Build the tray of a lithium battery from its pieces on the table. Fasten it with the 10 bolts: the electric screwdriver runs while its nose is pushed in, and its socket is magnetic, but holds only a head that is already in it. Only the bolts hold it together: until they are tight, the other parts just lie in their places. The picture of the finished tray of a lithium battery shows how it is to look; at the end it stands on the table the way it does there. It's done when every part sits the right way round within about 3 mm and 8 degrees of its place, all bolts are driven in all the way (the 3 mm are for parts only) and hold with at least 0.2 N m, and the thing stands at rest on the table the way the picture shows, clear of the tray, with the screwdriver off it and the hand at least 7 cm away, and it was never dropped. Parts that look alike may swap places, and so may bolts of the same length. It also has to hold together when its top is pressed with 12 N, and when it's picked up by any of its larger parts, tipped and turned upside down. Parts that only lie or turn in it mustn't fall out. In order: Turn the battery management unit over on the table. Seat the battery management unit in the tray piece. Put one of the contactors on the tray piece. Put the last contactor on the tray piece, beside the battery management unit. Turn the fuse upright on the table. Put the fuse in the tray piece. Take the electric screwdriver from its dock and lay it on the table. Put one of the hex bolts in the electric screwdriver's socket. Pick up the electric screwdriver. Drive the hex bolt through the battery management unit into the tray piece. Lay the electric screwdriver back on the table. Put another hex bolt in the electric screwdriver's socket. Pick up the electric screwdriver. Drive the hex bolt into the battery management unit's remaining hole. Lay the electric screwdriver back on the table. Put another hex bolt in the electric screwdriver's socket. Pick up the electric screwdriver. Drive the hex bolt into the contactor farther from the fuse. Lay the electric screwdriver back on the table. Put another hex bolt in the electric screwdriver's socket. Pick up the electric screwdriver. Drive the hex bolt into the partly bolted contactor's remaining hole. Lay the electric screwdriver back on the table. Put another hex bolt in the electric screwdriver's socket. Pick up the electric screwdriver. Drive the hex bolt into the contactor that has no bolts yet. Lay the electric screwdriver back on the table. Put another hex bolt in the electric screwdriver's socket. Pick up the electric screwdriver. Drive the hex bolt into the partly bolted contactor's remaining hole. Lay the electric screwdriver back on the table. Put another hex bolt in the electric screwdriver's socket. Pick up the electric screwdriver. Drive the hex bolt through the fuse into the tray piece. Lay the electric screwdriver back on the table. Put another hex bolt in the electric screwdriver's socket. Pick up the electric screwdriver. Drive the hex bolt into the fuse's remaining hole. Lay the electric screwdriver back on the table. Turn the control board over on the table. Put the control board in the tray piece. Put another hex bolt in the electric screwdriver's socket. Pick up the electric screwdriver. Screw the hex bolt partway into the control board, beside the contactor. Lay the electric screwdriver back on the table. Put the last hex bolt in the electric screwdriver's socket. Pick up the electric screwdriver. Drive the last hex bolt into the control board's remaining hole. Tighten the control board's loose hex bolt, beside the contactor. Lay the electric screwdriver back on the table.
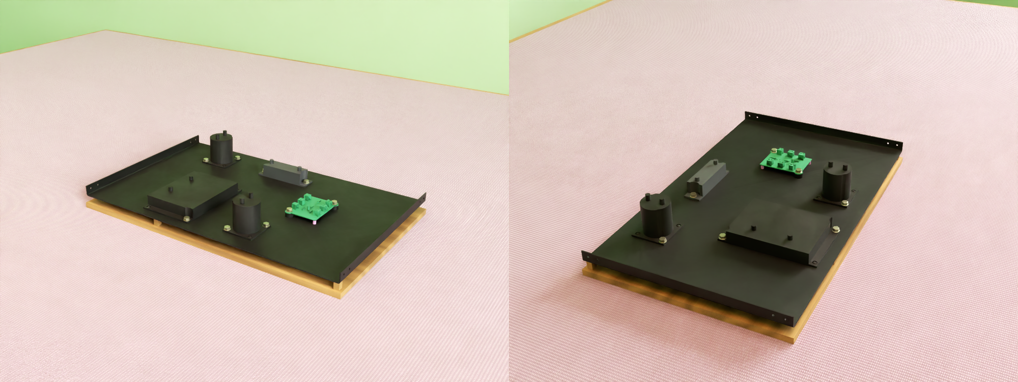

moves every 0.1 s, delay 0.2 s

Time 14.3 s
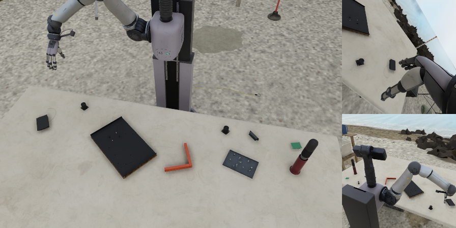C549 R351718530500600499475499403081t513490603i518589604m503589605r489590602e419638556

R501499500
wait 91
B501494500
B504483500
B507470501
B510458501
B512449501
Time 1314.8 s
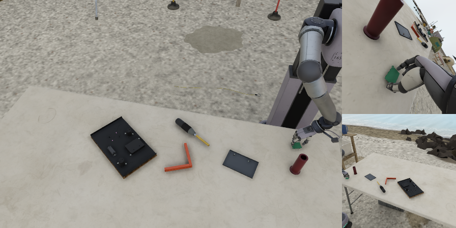C549 R657776435497600501400497496028t513512605i513567606m506537562r492534555e638675452

hold
R501500500
R501502500
R501504500
R501505500
R501505500
R501505501
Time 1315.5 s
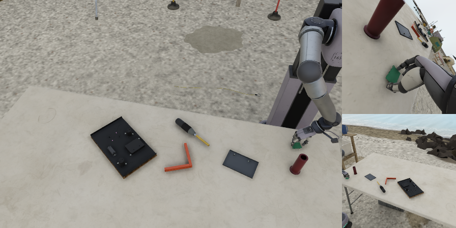C549 R657777435497600501400497496028t513512605i513567606m506537562r492534555e638676452

R501506501
R500506500
R501499500
hold
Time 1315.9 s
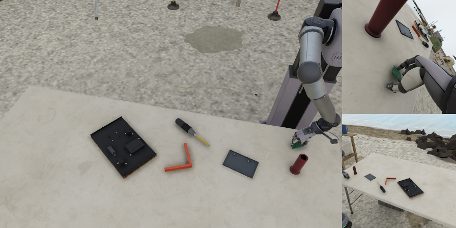C549 R657779435497600501400497496028t513512604i513567606m506537562r492534555e639677452

hold
hold
hold
hold
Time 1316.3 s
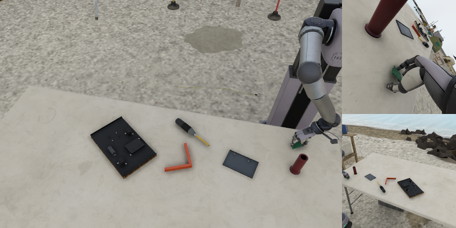C549 R657778435497600501400497496028t513512605i513567606m506537562r492534555e639677452

R500500501
Rt500501500i500499500
Rt500506499i500494499r500500499
Rt500510499i500490499m500500497r500500497
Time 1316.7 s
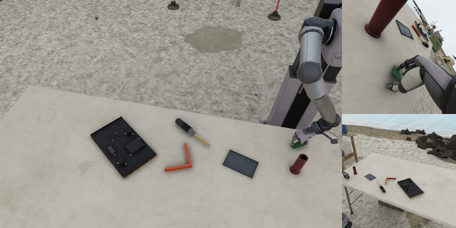C549 R657778435497600501400497496028t513512605i513567606m506537562r492534555e639677452

Rt500508499i500493499
Rt500507499i500494499
R501499500t500497501i500503501m499500503r500500503
Rt500497501i500502501r500500503
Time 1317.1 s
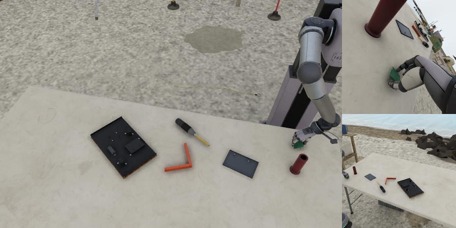C549 R657779435497600501400497496015t513520604i513559604m506537559r492534553e639677452

Rt500501500i500497500m500500502r500500502
Rt501508498i501491498m500500498r500500498
Rt501510498i501490498
Rt500506499m500500497
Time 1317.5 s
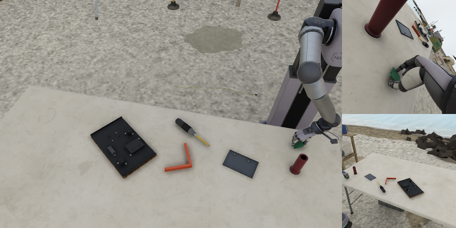C549 R657778435497600501400497496013t513521604i513557605m505536561r492534555e639677452

Ri500497500m500500497r500500498
Rt500503500i500497500r500500498
Rt500504499i500496499m500500497r500500498
Rt500505499i500495499r500500498
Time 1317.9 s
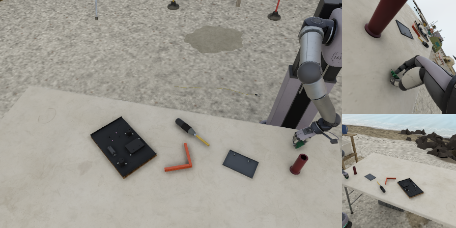C549 R657778435497600501400497496004t513527603i514551604m505536558r492534552e639677452

Rt500505499i500495499m500500497r500500498
Rr500500498
Rt500503500m500501498r500501498
Rt500503500i501497499
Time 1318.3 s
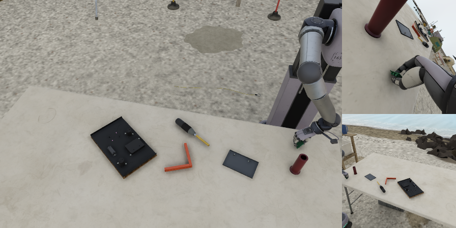C549 R657778435497600501400497496000t514532602i514547603m505536554r492534550e639677452

Rm500501499r500501499
Ri501497499r500501499
Rt500503499
Rr500501499
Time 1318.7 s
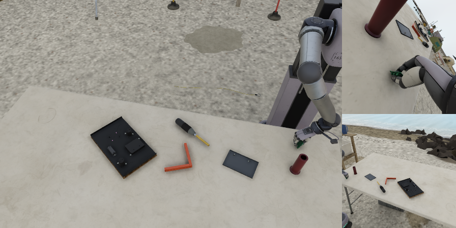C549 R657778435497600501400497496000t514533602i514546603m505538553r492535548e639677452

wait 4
R501498501
R501497501
R500495501
R500494501500501499500i500497500
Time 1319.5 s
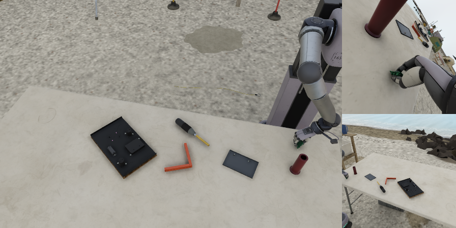C549 R657778435497600501400497496000t514534602i515546603m505538553r492536547e639677452

R500494501500501498500
R500495501500500494500
R499496501501500489500t500504499i500496499
R498496500501500485500
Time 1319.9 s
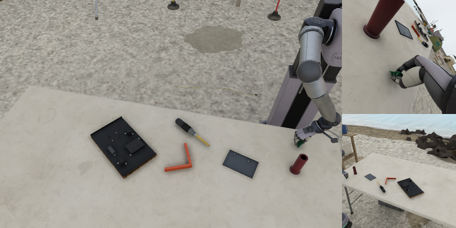C549 R657777435499600501400499497000t514533602i514545604m505538553r492536547e637675453

R497496500501500484500
R497496500501500483500t501505499i501496499
R498497500501500481500
R498498501501500479500
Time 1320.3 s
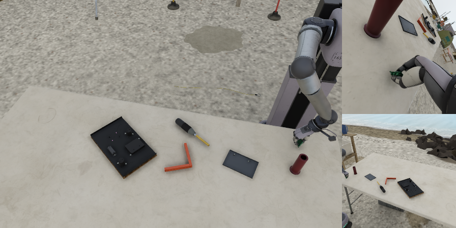C549 R657775435516599502401516497000t514533603i514545604m505538553r492536547e628672457

R498499501501500478500t500506498i501495498
R498499501501500478500
R498500500501500477500
R498500500501500478500
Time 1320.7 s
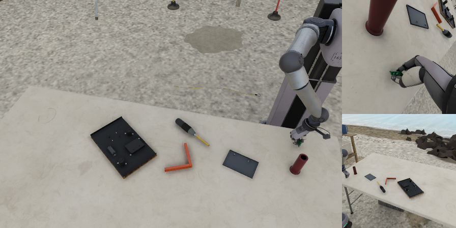C549 R656775436539592503408539498000t514534603i515544604m505538553r492536547e617671464

R497501500501500479500
R498500500500500481500
R498501500500500483500
R499500500500500486500
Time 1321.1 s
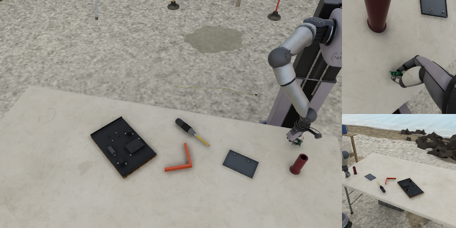C549 R656774436562578505422562498000t514534603i515544604m505538553r492536547e610673472

R500500500501500489500
R500500500500500492500
R500500499500500495500
hold
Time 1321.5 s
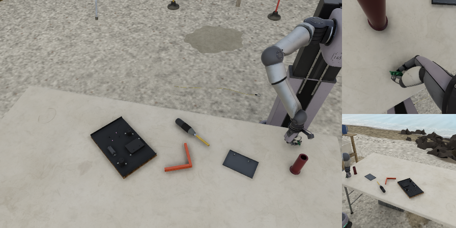C549 R656774435574567505433574499000t514534603i515544604m505538553r492536547e606675476

R501499500500500499500
hold
hold
hold
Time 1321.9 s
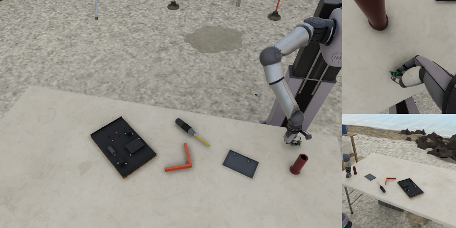C549 R656774435576565505435576498000t514534603i515544604m505538553r492536547e606676477

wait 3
R501500500
hold
R501501500
R501502500
R501504500
R501505500
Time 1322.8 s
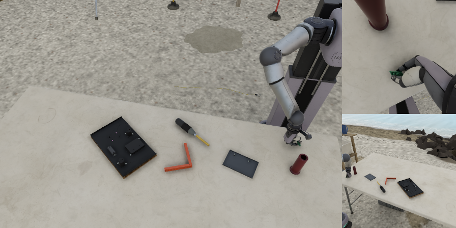C549 R656775435576565505435576498000t514534603i515544604m505538553r492536547e606676477

R501505501
R501504501
R501504501
hold
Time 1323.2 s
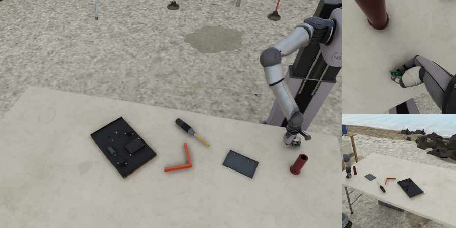C549 R656777435576564505436576498000t514534603i515544604m505538553r492536547e607678476

R501502500
hold
hold
hold
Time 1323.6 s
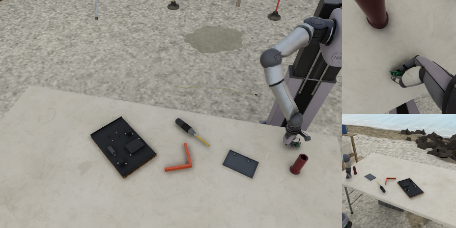C549 R656778435576565505435576498000t514534603i515544604m505538553r492536547e607678476

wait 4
Ri500496499
R500499500t500502499i500498499
R500498500t500499500i500501500
R499497500t500498500i500502500
R498497500t500497500i500503500
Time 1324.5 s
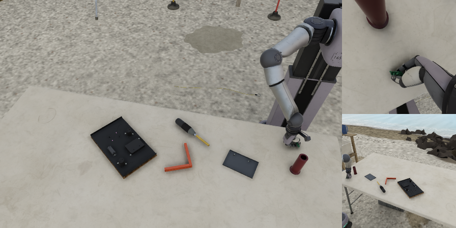C549 R656777435576565505435576498000t514533603i514545604m505538553r492536547e607678476

R496497500t500496500i500504500
R494498501t500496500i500504500m500500501r500499501
R492498500t500497501i500504501m500500502r500499502
R490499500i499503501r500499503
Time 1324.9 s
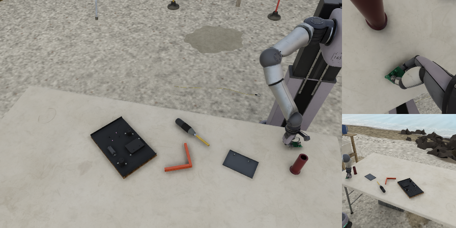C549 R654777435576564505436576498002t514529603i514549604m505538553r492536547e606678477

R489499499m500500502
R488500499t499499500
R488499499
R488498499t500499500m500500501
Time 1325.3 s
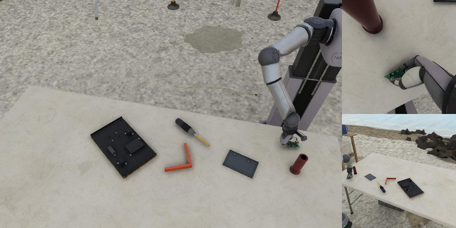C549 R650777435576564505436576498005t514527604i514551605m505538555r492535550e605678479

R490493500500500501500i500501500
R492488500500500502500t500498500i500502500
R497480500500500507500t500489500i500511500m500499503r500499503
R503475501500500513500t499485500i499515500r500499504
